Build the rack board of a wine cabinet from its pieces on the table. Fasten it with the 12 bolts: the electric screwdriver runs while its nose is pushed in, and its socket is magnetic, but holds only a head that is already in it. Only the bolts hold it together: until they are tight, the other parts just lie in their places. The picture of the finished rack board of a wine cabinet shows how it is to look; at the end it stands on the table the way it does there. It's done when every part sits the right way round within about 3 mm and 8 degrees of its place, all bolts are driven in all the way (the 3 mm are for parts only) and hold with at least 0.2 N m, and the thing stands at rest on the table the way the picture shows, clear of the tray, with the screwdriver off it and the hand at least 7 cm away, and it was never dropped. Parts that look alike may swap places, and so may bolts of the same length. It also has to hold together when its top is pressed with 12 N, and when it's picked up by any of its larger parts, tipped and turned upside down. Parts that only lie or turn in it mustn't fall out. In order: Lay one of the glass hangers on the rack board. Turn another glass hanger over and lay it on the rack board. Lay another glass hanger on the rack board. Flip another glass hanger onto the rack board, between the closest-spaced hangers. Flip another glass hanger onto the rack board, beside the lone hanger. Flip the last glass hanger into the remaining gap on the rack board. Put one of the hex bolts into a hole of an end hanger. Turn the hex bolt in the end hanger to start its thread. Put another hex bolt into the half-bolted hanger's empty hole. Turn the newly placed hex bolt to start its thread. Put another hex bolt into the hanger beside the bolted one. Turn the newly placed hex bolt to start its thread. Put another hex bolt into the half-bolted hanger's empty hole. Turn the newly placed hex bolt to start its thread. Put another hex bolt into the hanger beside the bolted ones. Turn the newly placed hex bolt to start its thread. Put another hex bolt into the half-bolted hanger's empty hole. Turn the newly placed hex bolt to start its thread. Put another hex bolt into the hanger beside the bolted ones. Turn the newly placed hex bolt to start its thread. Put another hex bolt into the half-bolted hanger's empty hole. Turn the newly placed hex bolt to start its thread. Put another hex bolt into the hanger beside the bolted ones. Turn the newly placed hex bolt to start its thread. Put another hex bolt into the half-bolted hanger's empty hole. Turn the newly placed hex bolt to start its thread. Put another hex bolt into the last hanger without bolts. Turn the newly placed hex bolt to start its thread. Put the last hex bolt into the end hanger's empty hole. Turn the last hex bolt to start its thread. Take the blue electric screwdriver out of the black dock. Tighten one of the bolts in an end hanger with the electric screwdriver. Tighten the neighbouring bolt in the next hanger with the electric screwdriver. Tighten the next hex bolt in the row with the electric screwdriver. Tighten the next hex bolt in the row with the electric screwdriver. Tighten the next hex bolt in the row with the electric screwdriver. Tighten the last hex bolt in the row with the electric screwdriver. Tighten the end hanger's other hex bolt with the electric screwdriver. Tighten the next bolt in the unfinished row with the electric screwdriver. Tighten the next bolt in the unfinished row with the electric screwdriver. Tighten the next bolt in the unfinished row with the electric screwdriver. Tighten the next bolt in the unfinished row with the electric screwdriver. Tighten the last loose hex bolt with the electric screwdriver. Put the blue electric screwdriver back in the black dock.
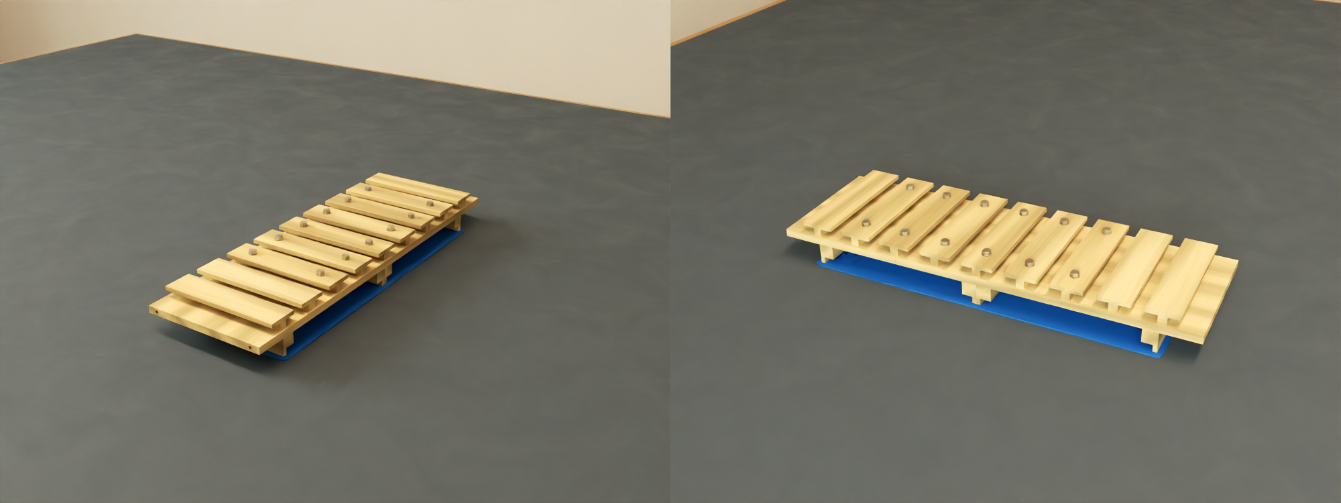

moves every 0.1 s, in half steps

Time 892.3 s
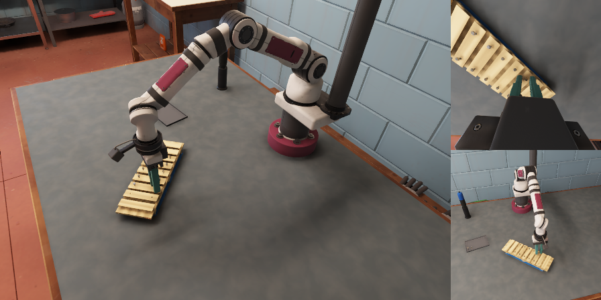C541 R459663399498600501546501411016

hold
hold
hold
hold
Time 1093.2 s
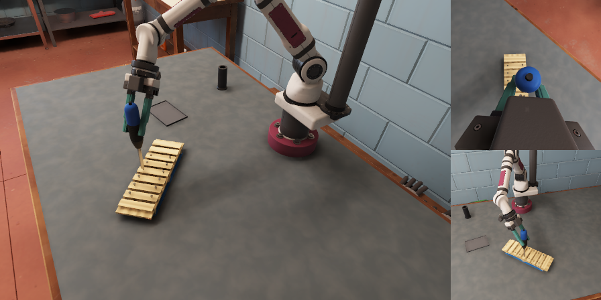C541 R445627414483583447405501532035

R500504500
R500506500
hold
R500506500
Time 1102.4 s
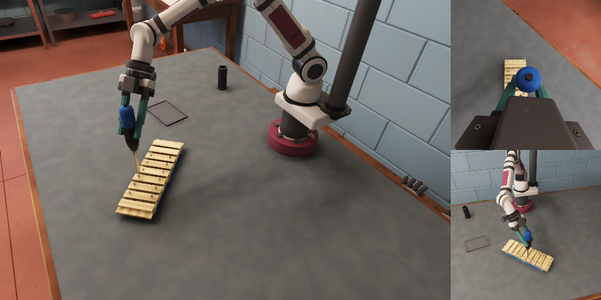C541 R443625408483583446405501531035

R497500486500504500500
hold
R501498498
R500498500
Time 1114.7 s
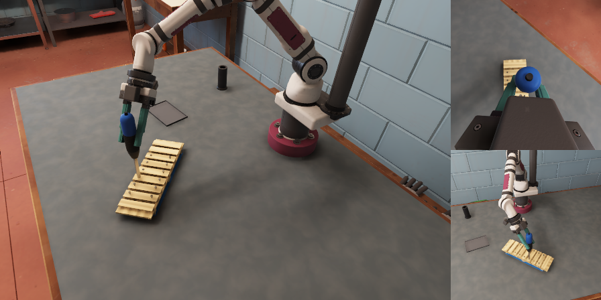C541 R443630407482582446406501533035

R500500500500486500500
R500500500500488500500
R501498498502494501500
R501496498
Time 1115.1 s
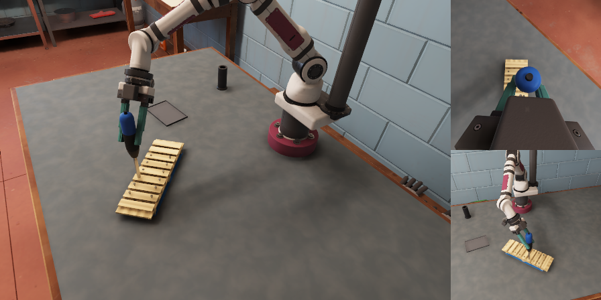C541 R444629407486582445404502526035

R500494500
R499492502
hold
hold
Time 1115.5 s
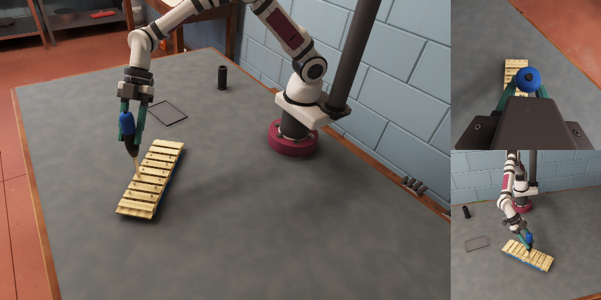C541 R444629407486583445403501526035

hold
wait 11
R500494500
R501488498
R498480489500502500500
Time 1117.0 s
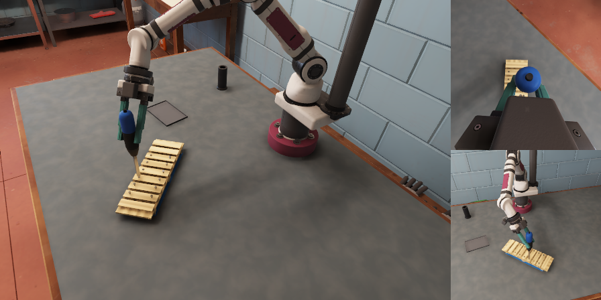C541 R444627406486583446403501526035

R494478476500506500500
R491484469500508500500
R491492467499508502500
R494498472497506501500
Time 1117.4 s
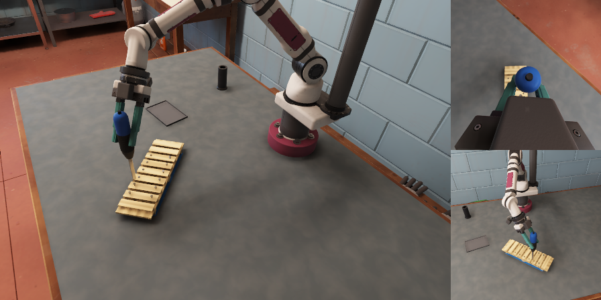C541 R442625400483583446405501531035

R495500479500506500500
R498500489
hold
hold
hold
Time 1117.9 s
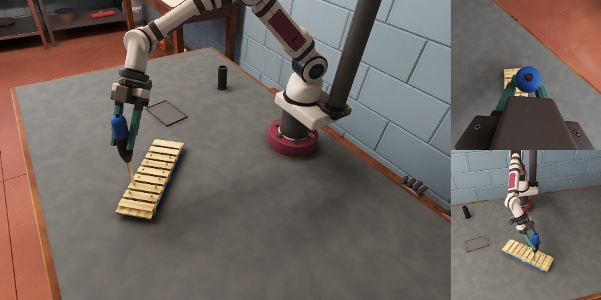C541 R442625398482583447406501533035

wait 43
R499500502
R501504503
R503508503
R503508503
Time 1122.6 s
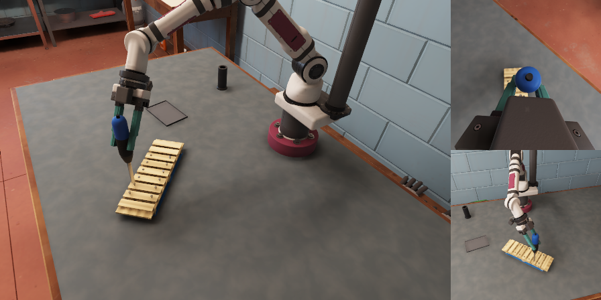C541 R442626398482583447406501533035

R501504503
R499502502
R499502502
R500502500
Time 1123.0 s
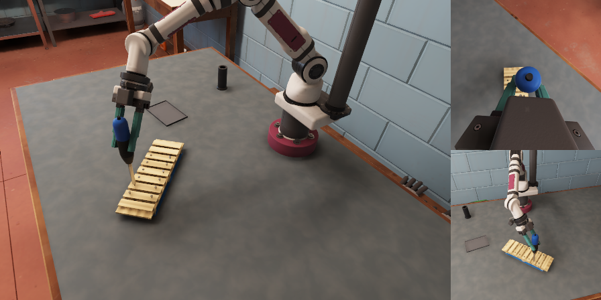C541 R442628399482583447406501533035

R500502500
hold
R500500500
hold
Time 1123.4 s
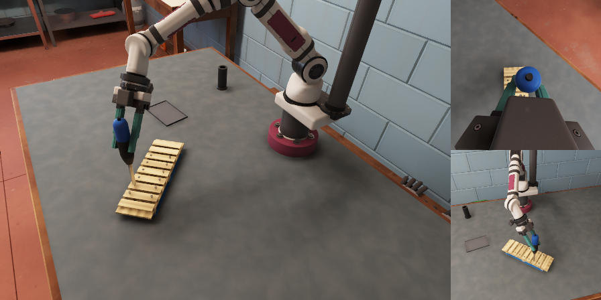C541 R442628398483583447406501533035

R500502500
hold
R500504500
hold
R500506500
hold
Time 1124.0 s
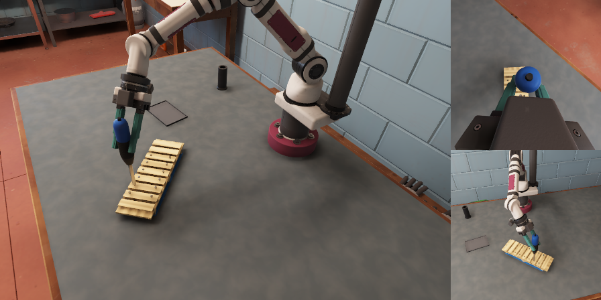C541 R442628398482583447406501533035

R500506500
hold
R500506500
hold
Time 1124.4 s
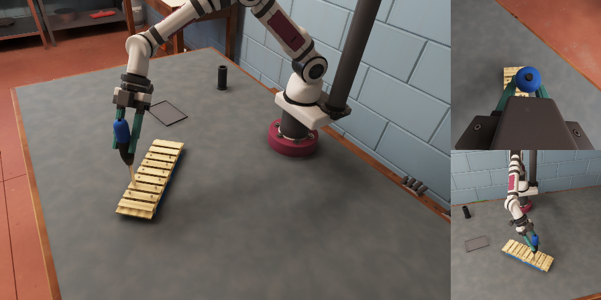C541 R442629399483583447406501533035

hold
hold
R500506500
hold
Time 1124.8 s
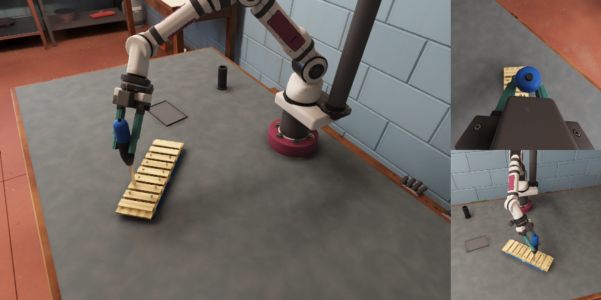C541 R442629399483583447406501533035

hold
hold
R500506500
hold
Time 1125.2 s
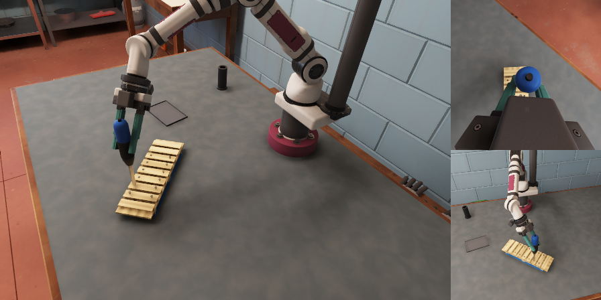C541 R442629399483583447406501533035

hold
R500506500
hold
hold
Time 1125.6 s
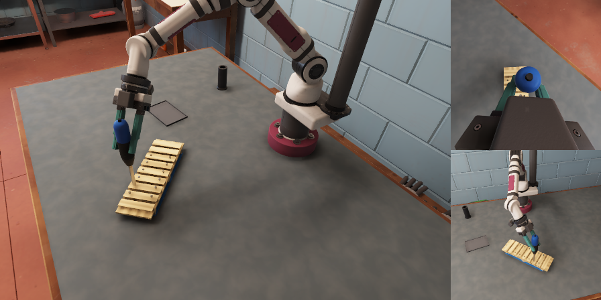C541 R442629399483583447406501533035

R500506500
hold
hold
R500506500
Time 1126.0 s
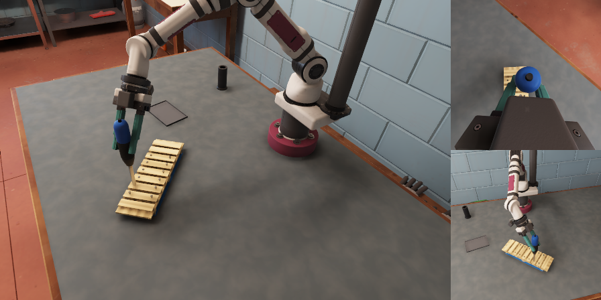C541 R442629399483583447406501533035

hold
hold
R500506500
hold
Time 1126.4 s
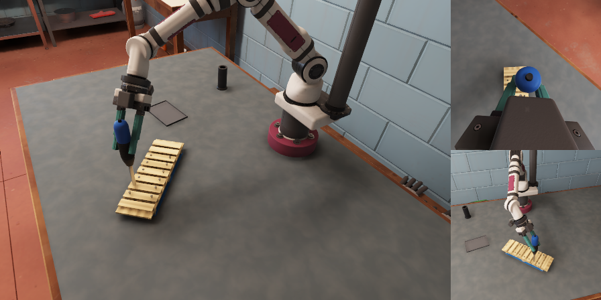C541 R442629399483583446406501533035

hold
R500506500
hold
R500506500
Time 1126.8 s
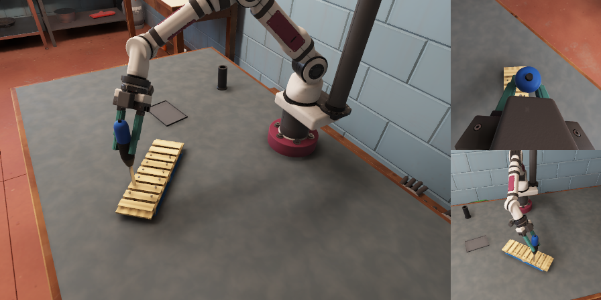C541 R442630399483583446406501533035

hold
R500508500
hold
hold
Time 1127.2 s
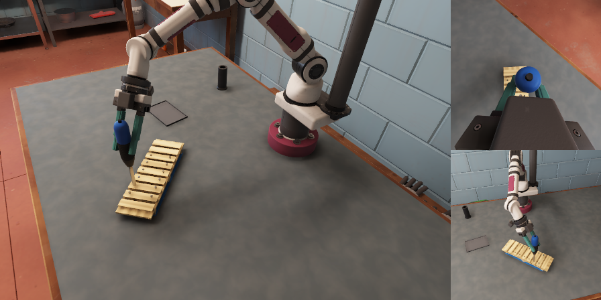C541 R442630399483583446406501533035

hold
hold
hold
R500508500
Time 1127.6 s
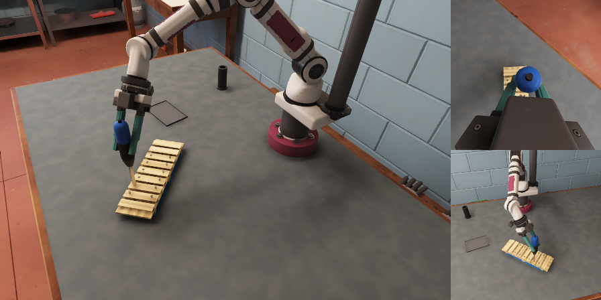C541 R442630399483583446406502533035

hold
hold
hold
hold
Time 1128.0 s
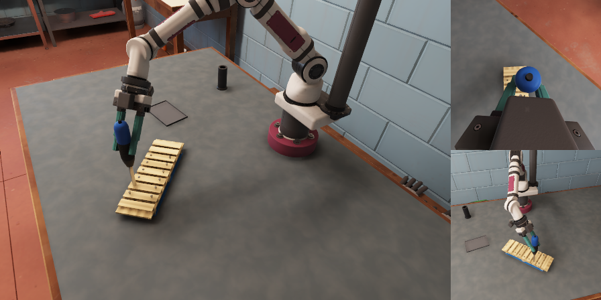C541 R442630399483583446406502533035

hold
hold
hold
R500506500500502500500
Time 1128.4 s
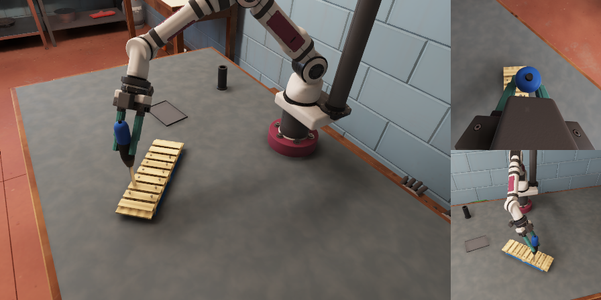C541 R442630399483583446406502533035

hold
hold
hold
hold
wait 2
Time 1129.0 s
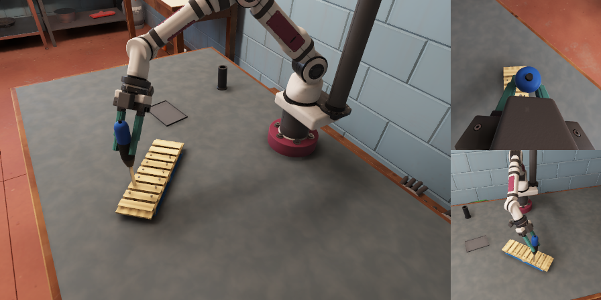C541 R442630399483583446406502533035

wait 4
R500502500
R501500498500496500500
R501500498500490500500
R501500498500486500500
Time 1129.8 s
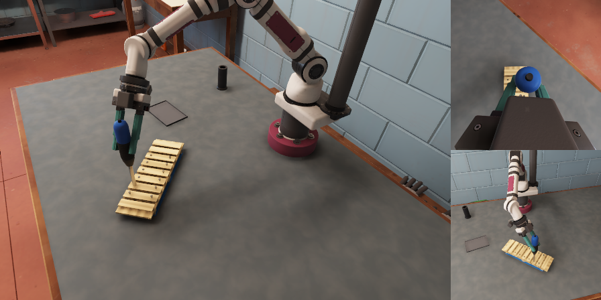C541 R442630399485583446404502529035

R500498500
R500496500
R500494500
R500492500
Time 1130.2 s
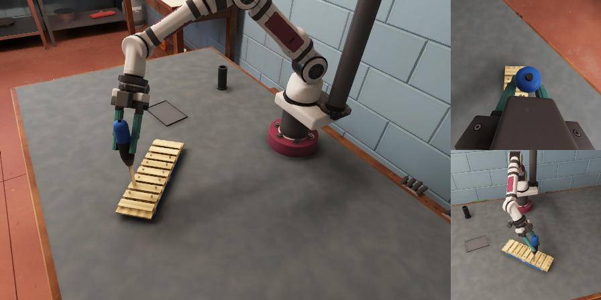C541 R442629399487583445403502526035

hold
hold
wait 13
R500492500
R501486498
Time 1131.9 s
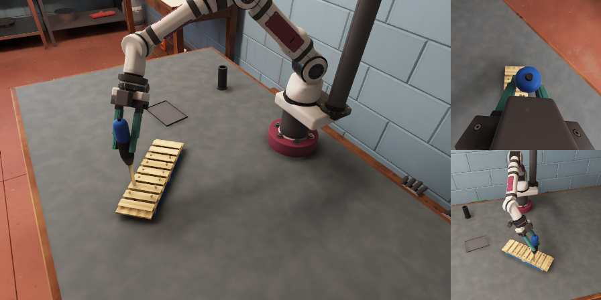C541 R442628399487583445403502526035

R499480487500502500500
R496478473500506500500
R493484467499508502500
R493494467499508502500
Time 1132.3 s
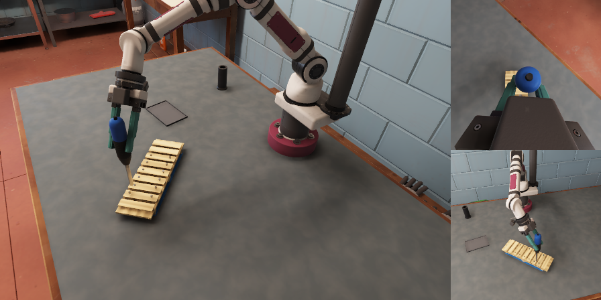C541 R441625394485583446404501529035

R493500474500506500500
R495500481500504500500
hold
R499498497
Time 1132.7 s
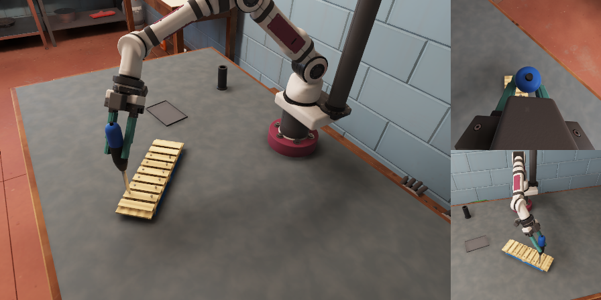C541 R440625390483583447405501532035

hold
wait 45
R501502503
R502508505
R502510505
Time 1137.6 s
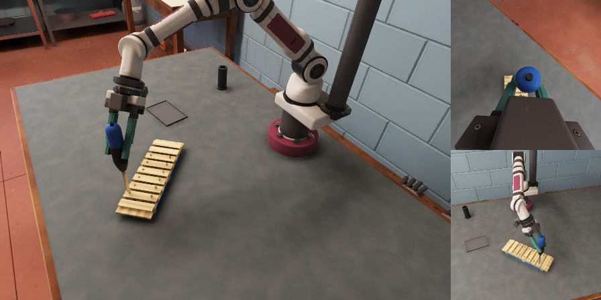C541 R440626390483583447405501532035

R501506503
R499502502
R500502500
hold
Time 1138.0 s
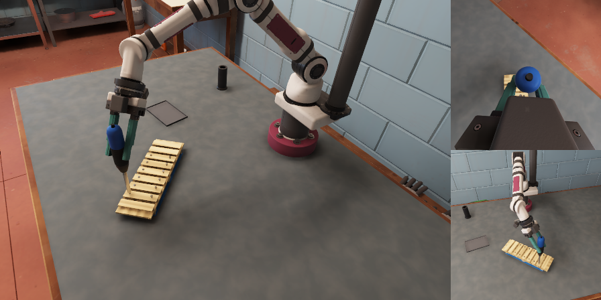C541 R440627391483583447405501532035

R500502500
hold
R500504500
hold
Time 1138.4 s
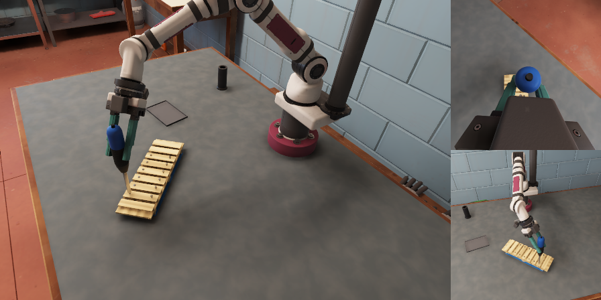C541 R440628391483583447405501532035

R500504500
R500502500
R500504500
hold
R500504500
R500506500
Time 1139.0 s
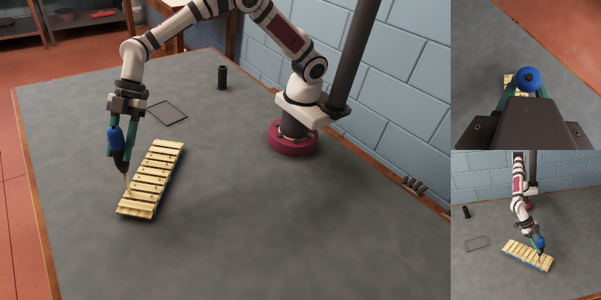C541 R441628391483583447405501532035

hold
R500506500
hold
hold
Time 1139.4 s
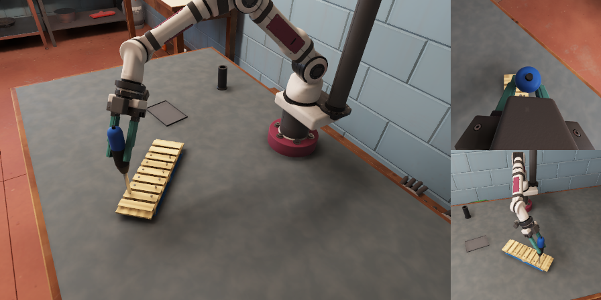C541 R441628391483583446405501532035

R500506500
hold
hold
hold
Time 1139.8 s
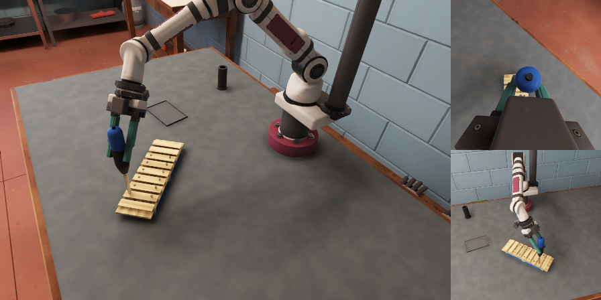C541 R440629391483583446405501532035

R500506500
hold
hold
R500506500
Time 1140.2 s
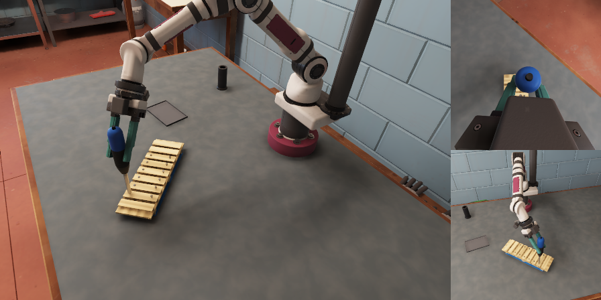C541 R440629391483583446405501532035

hold
hold
R500506500
hold
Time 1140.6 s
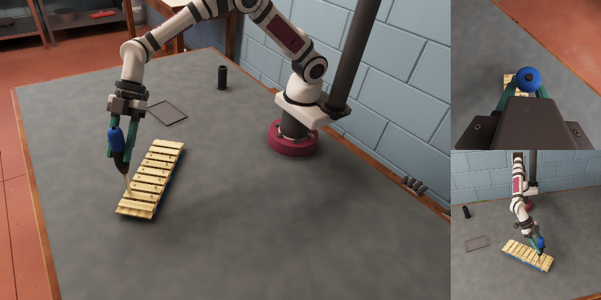C541 R440629391483583446405501532035

hold
R501506498
hold
R500506500
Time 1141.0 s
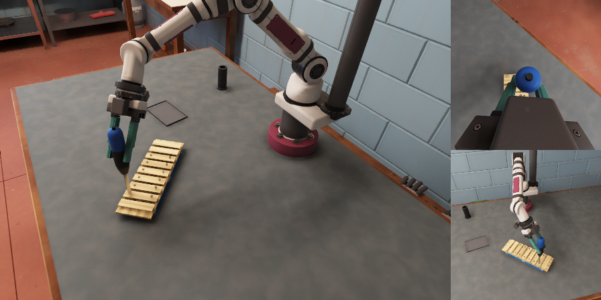C541 R441629391483583447405501532035

R500506500
hold
hold
R500508500
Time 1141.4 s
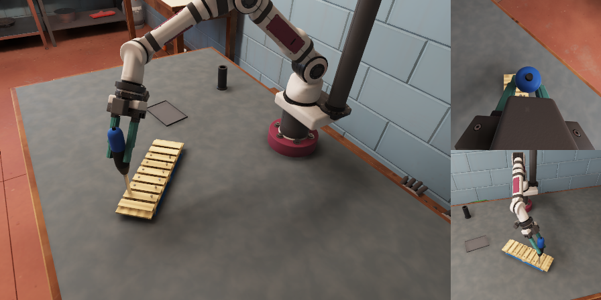C541 R440629391483583446405501532035

hold
hold
R500506500500502500500
hold
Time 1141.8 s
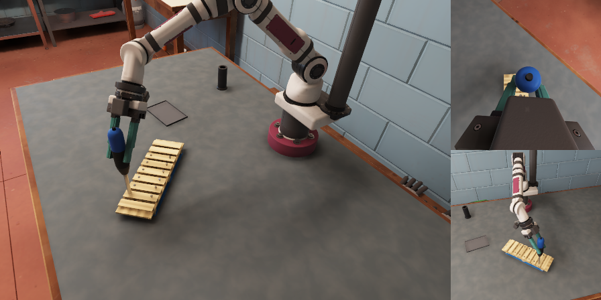C541 R440630391483582446405501533035

R501506498
hold
hold
R500506500
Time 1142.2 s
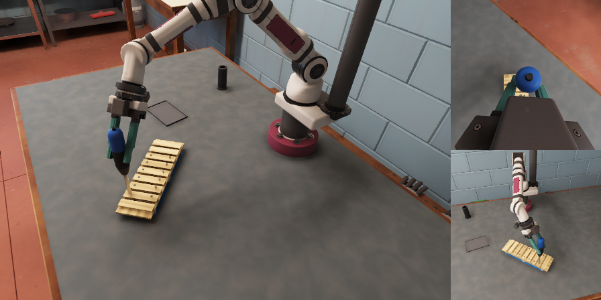C541 R440630391482583447406501533035

R500508500
hold
hold
hold
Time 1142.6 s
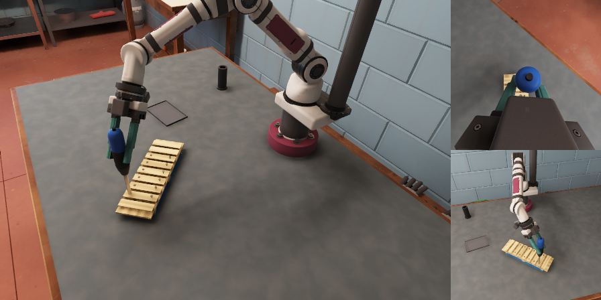C541 R440630391482582446406501533035

hold
hold
R501508498
hold
